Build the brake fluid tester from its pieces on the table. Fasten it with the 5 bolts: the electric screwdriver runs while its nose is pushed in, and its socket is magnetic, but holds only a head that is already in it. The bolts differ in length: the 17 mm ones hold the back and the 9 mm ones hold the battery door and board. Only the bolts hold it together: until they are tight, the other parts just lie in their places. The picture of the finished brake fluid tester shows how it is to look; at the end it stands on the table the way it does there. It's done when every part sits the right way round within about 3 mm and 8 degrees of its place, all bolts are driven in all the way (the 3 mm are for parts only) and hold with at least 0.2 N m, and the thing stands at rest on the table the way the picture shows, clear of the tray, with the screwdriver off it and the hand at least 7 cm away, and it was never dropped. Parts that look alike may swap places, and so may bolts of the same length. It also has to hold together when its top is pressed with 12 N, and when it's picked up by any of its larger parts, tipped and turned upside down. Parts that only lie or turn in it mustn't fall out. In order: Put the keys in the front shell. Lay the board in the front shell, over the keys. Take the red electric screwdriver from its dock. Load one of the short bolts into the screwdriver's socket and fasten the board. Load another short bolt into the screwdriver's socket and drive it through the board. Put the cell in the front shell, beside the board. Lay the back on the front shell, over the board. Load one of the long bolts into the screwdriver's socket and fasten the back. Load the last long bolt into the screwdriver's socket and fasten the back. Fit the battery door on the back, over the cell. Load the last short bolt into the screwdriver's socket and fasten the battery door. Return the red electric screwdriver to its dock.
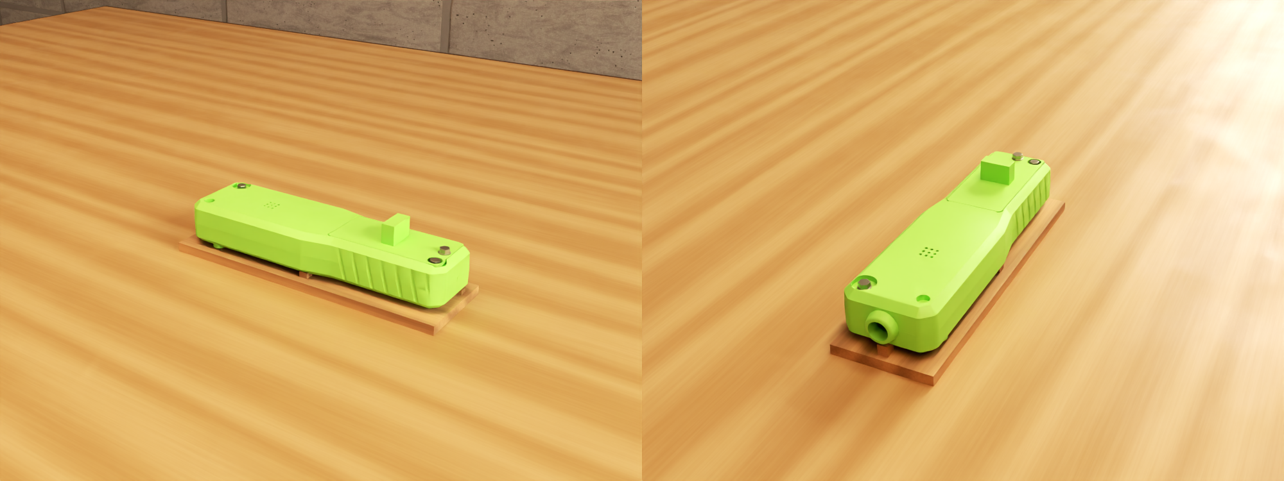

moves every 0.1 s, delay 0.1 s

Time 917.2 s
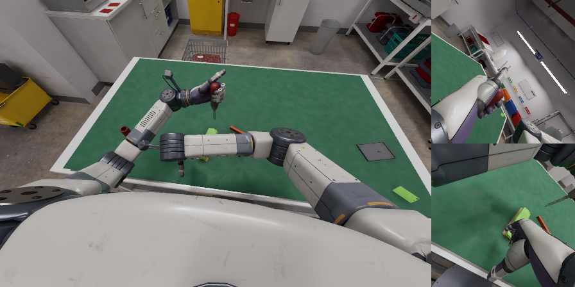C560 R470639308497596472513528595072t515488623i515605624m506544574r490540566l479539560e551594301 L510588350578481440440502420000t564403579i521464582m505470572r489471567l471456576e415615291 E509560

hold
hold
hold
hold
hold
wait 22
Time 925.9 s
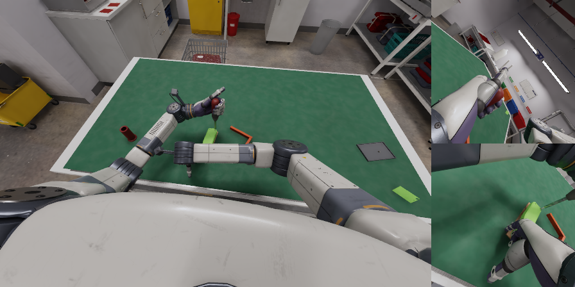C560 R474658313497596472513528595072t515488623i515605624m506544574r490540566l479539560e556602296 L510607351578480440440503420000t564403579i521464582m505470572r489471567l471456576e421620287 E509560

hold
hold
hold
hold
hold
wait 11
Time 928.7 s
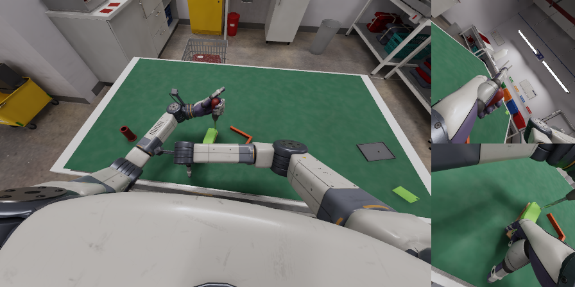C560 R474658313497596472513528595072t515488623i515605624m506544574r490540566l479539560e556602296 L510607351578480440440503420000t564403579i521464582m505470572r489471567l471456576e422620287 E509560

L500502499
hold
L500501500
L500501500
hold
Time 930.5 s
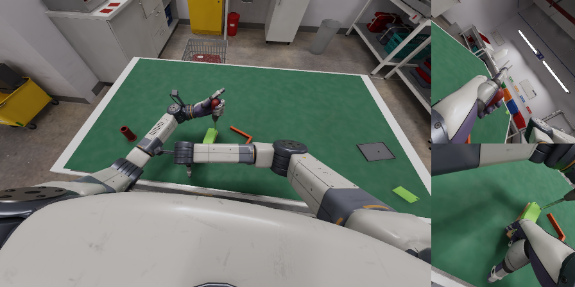C560 R474658313497596472513528595072t515488623i515605624m506544574r490540566l479539560e556602296 L510608351578480440440503420000t564403579i521464582m505470572r489471567l471456576e422620287 E509560

L500498499
L500497499
L500496500
L501496500
hold
hold
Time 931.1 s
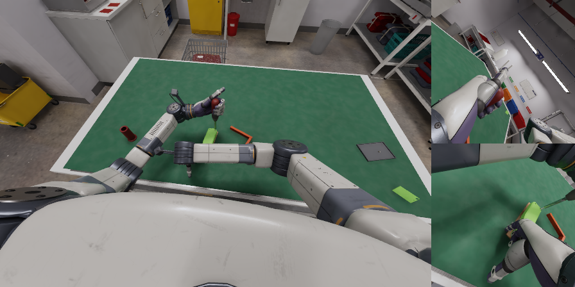C560 R474658313497596472513528595072t515488623i515605624m506544574r490540566l479539560e556602296 L510607351578480440440503420000t564403579i521464582m505470572r489471567l471456576e422620287 E509560

hold
hold
hold
hold
hold
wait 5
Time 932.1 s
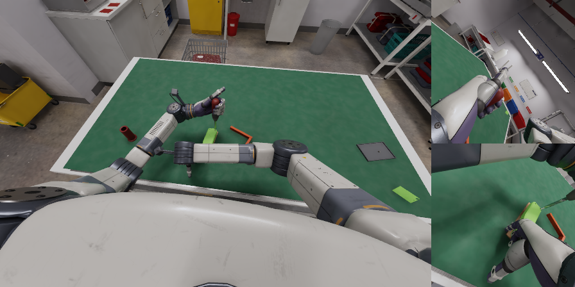C560 R474658313497596472513528595072t515488623i515605624m506544574r490540566l479539560e556602296 L511607351578480440440503420000t564403579i521464582m505470572r489471567l471456576e422620287 E509560

hold
hold
hold
hold
hold
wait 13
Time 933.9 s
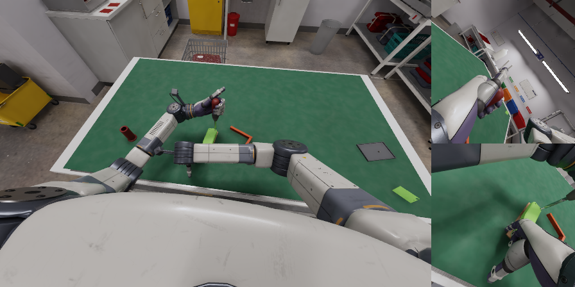C560 R474658313497596472513528595072t515488623i515605624m506544574r490540566l479539560e556602296 L511607351578480440440503420000t564403579i521464582m505470572r489471567l471456576e422620287 E509560

hold
hold
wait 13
L500500500
L500501500
L500502500
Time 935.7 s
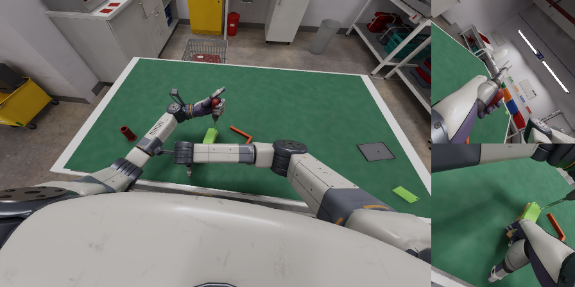C560 R474658313497596472513528595072t515488623i515605624m506544574r490540566l479539560e556602296 L511607351578480441440503420000t564403579i521464582m505470572r489471567l471456576e422620287 E509560

L500502499
hold
L500500499
L500501500
hold
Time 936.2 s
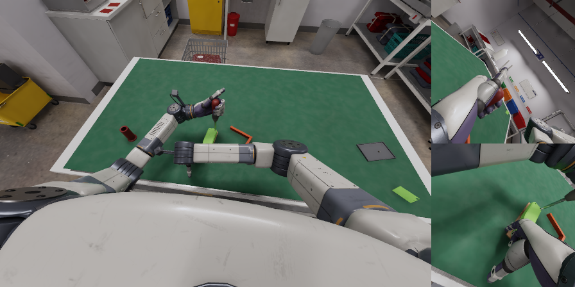C560 R474658313497596472513528595072t515488623i515605624m506544574r490540566l479539560e556602296 L511608351578480441440503420000t564403579i521464582m505470572r489471567l471456576e422620287 E509560

L500501500
hold
L500501499
L500501499
L500502500
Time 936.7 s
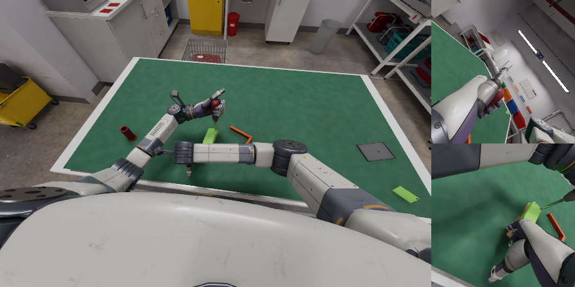C560 R474658313497596472513528595072t515488623i515605624m506544574r490540566l479539560e556602296 L511609350578480440440503420000t564403579i521464582m505470572r489471567l471456576e422620286 E509560

hold
L500502500
hold
L500502500
L500501500
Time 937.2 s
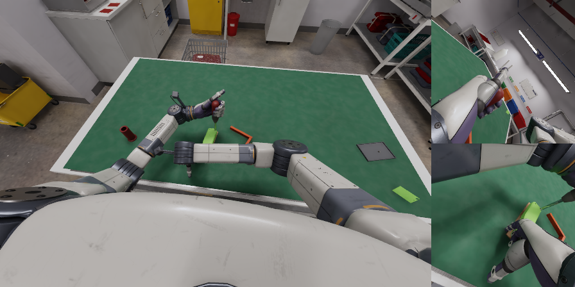C560 R474658313497596472513528595072t515488623i515605624m506544574r490540566l479539560e556602296 L511610351578480440440503420000t564403579i521464582m505470572r489471567l471456576e422620286 E509560

L500502500
L500502500
L500502500
L500501500
L500502500
L500499500
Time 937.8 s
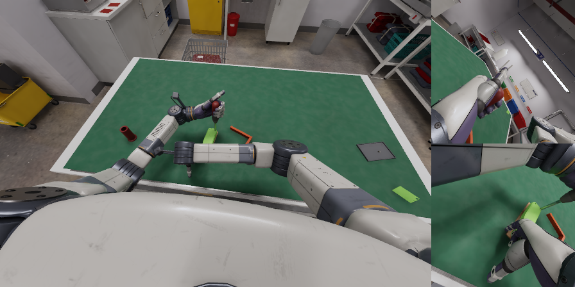C560 R474658313497596472513528595072t515488623i515605624m506544574r490540566l479539560e556602296 L511611351578480440440503420000t564403579i521464582m505470572r489471567l471456576e423620287 E509560

hold
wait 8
L500500499
hold
L500502499
L500503500
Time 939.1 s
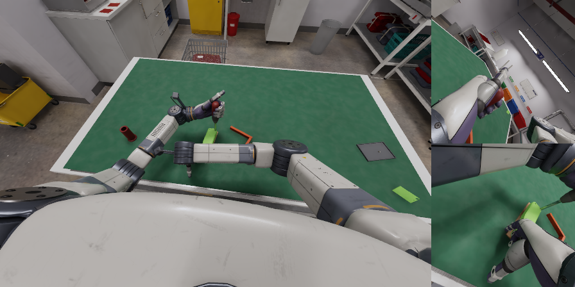C560 R474658313497596472513528595072t515488623i515605624m506544574r490540566l479539560e556602296 L511611351578480440440503420000t564403579i521464582m505470572r489471567l471456576e423621286 E509560

L500505500
L501506500
hold
hold
hold
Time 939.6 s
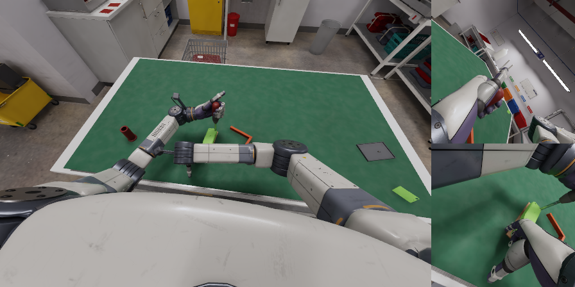C560 R474658313497596472513528595072t515488623i515605624m506544574r490540566l479539560e556602296 L511612351578481440440503420000t564403579i521464582m505470572r489471567l471456576e423621287 E509560

L499504501
hold
L500504501
hold
hold
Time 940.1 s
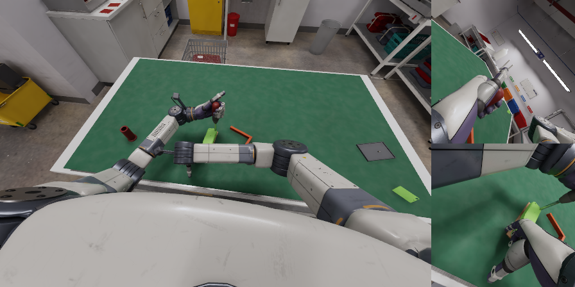C560 R474658313497596472513528595072t515488623i515605624m506544574r490540566l479539560e556602296 L511612351578481440440503420000t564403579i521464582m505470572r489471567l471456576e423621287 E509560

L499504500
hold
hold
L499504501
hold
